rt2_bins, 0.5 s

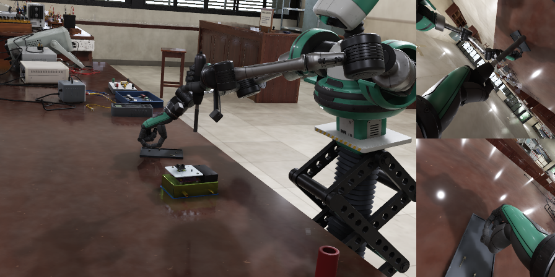R 620 -291 16, 5 4 -100, 93 -36 3, 0, tips 18 41 106, 19 53 108, 6 44 67, -10 41 60, -22 40 55. L 632 0 302, 65 -75 -10, 76 63 19, 0, tips 35 -63 103, 19 -36 70, 5 -35 70, -9 -30 67, -21 -29 65. Base. Camera 1105 1400 540, -37 -89 -26, -93 36 8

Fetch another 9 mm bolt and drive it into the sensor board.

0 119 136 154 120 122 138 255 128 127 128 128 128 128 128 128 128 128 128 129 129 128 129 128 128 128 128 128 128 255 128 128 128 128 128 128 130 128 128 128 128 128 128 128 128 128 128 128
